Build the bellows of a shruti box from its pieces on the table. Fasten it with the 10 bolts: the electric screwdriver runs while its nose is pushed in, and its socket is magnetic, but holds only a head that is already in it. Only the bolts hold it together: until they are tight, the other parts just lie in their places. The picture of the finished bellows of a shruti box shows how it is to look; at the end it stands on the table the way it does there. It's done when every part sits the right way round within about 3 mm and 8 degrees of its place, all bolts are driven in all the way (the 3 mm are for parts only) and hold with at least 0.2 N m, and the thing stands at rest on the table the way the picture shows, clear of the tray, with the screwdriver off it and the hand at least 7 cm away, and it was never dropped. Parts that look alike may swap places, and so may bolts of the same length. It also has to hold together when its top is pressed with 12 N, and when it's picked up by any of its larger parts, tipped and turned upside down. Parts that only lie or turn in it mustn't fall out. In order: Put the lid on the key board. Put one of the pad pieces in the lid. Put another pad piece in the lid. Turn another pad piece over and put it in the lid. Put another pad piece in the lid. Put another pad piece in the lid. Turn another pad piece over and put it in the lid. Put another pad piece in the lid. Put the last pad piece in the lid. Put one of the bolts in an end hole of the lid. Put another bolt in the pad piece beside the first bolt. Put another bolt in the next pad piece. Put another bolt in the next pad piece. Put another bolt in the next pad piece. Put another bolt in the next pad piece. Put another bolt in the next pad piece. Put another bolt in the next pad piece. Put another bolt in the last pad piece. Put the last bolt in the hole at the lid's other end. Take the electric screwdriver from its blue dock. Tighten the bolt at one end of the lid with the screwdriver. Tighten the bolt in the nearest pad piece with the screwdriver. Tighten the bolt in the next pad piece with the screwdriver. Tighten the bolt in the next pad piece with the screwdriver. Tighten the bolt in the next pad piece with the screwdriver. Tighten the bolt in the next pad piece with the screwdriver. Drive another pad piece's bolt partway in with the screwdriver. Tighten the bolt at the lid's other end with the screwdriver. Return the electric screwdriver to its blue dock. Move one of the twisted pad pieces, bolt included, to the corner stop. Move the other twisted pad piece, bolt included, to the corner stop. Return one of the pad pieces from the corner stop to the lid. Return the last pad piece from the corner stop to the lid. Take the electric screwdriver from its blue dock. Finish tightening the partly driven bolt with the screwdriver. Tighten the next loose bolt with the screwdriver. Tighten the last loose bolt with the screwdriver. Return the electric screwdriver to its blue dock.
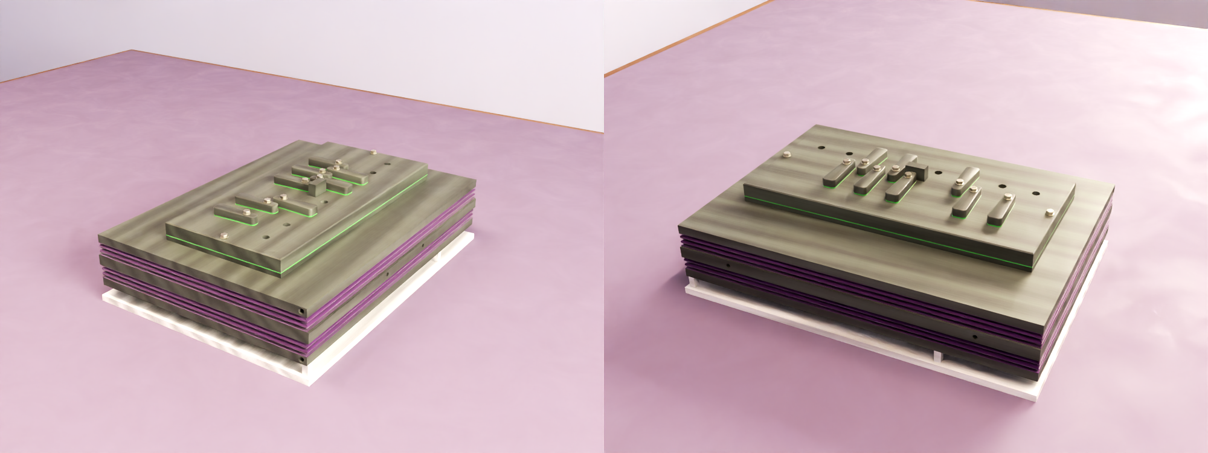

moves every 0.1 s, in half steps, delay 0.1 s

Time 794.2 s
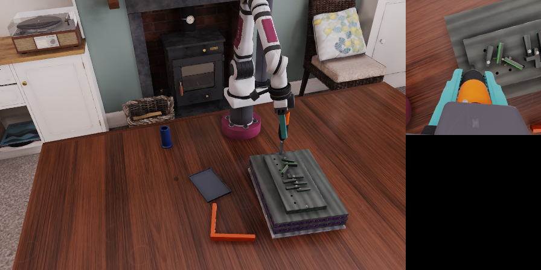C536 R562670475517598496478500403030

R500500502
R500498502
R500498502
hold
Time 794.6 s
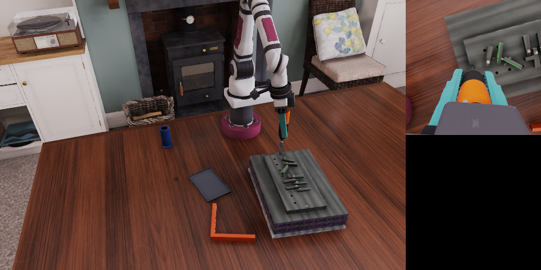C536 R562669475517598496478500403030

hold
hold
hold
hold
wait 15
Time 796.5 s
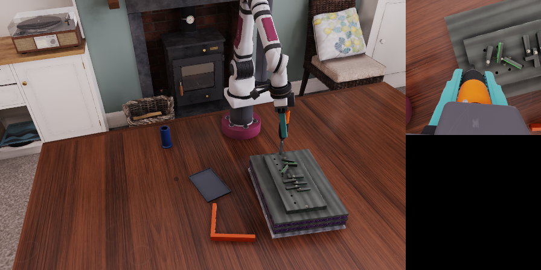C536 R562669475517598496478499403030

hold
hold
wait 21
R500500500
R500496500
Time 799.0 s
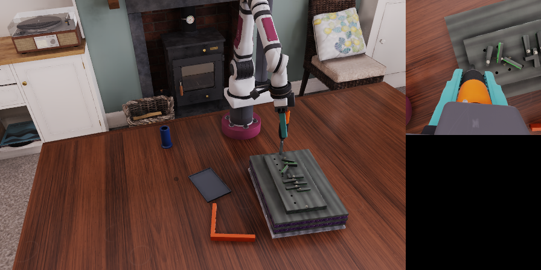C536 R562669475517598496478500403030

R498486500
R496470499500502500500
R490462500500506500500
R478462499500512502500
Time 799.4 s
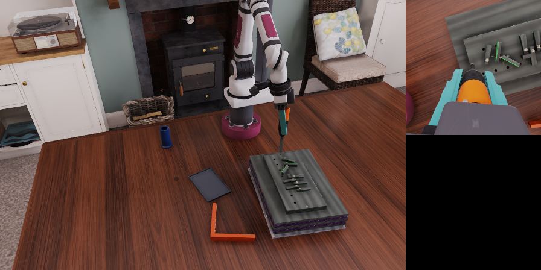C536 R560663475517598495474500403030

R465466497500518502500
R449472500500528500500
R438480504502534500500
R430484507502536502500
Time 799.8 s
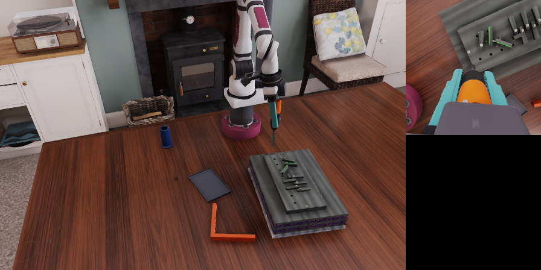C536 R549658475516598492455501411030

R427484509501538504500
R425484510501538504500
R423484510500538502500
R421486510500538502500
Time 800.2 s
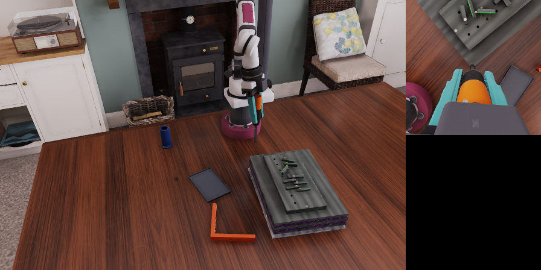C536 R534655476514598488434500425030

R421490512502540502500
R424490516503540504500
R424492520501538504500
R424496520500538502500
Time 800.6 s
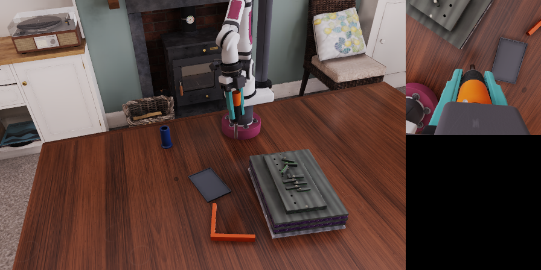C536 R518653479510598485415500447030

R424498522500538502500
R425498528503538504500
R428498531503540504500
R431498535500540502500
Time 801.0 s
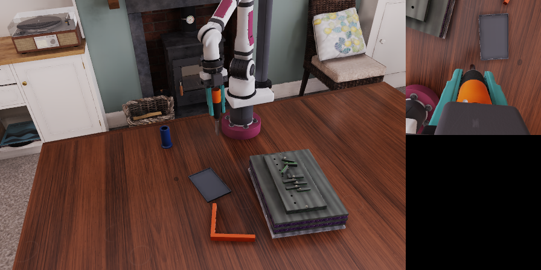C536 R502652485505599484404501474030

R431500537500538502500
R431504539502538502500
R429506539502538502500
R430506541500538502500
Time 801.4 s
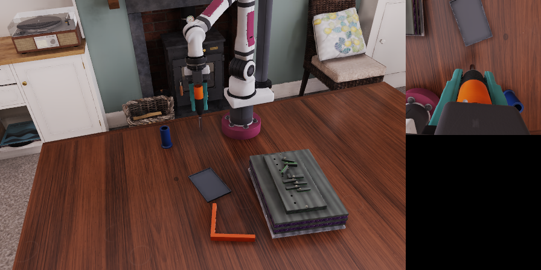C536 R487653493501598482400501502030

R430508543500538502500
R432508543502538502500
R434508545502540502500
R436510546503540504500
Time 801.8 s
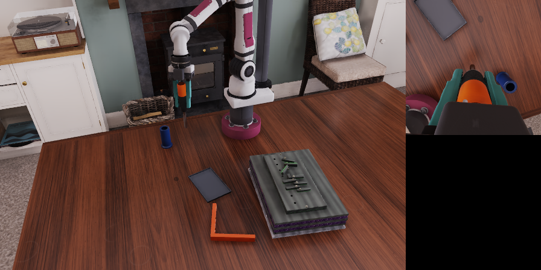C536 R470655503495598483406501534030

R441512548500538502500
R441512550500538502500
R444512553502538502500
R449518552502536502500
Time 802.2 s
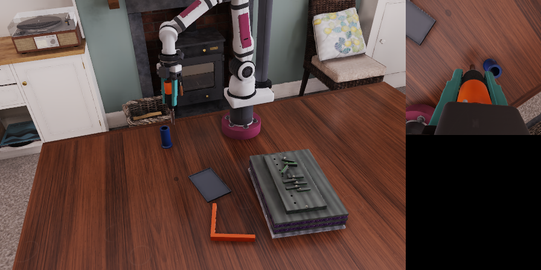C536 R459657513491598485417501556030

R457524547500532502500
R467534533502524502500
R477544522502518502500
R487552510
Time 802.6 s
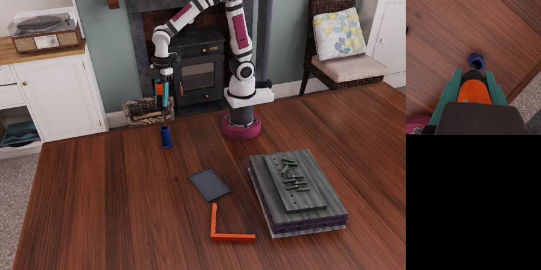C536 R451666520488598487429500571029

R494560503
R496564501
R500564500
R500558502
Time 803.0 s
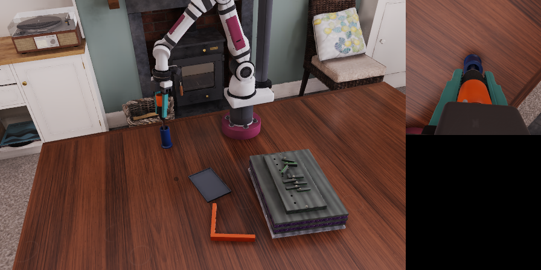C536 R451680520488598488430500571030

R500548502
R500536502
R500526502
R502518502
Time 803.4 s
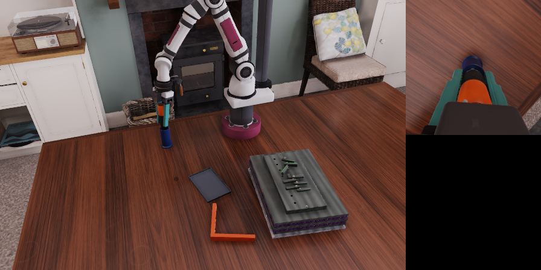C536 R451687521487598488430500571030

R502512500
R502506500
hold
R502502500
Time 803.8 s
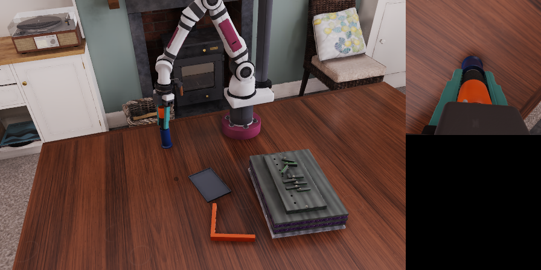C536 R451689521487598488430499571030

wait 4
R502502500500500498522
hold
R502500500
hold
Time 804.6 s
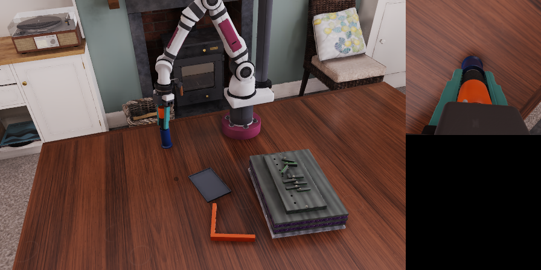C536 R451689521487598488430500571030

hold
hold
R500500500
hold
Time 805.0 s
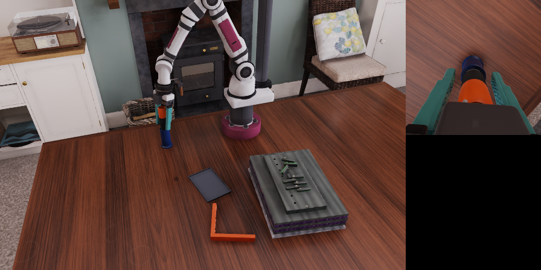C536 R451689521488598488430500571052

R500498500
R502490502
R505478503500500500504
R505460503
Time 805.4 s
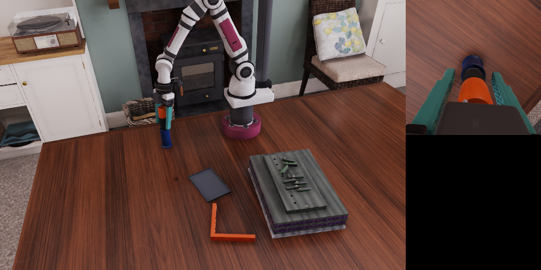C536 R452687521488598488430500571052

R505444505500500500507
R509432509
R512426512
R510430513
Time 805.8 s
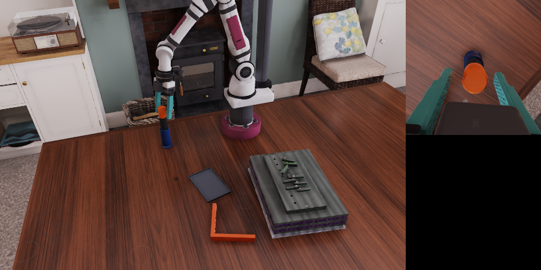C536 R453672523487598487430500571059

R507440509500500500503
R505458507
R505474503
R502488502
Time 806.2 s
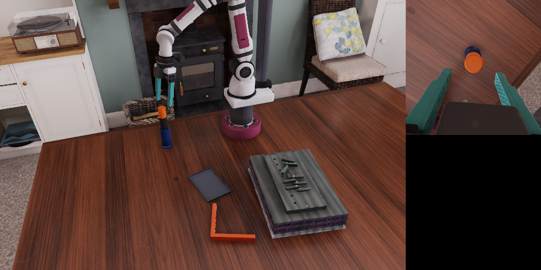C536 R455663525487598487430500571062

hold
hold
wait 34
R500496498
R499492496500502498500
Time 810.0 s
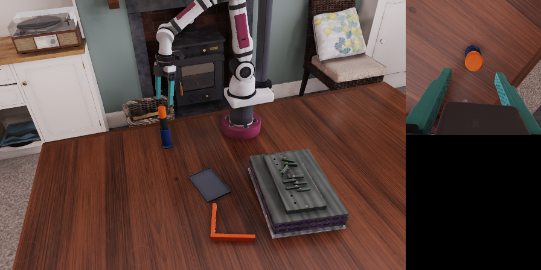C536 R455662525487598487430500571062

R505488491499506496500
R515486479499514492500
R529486465498526486500
R543488449499536480500
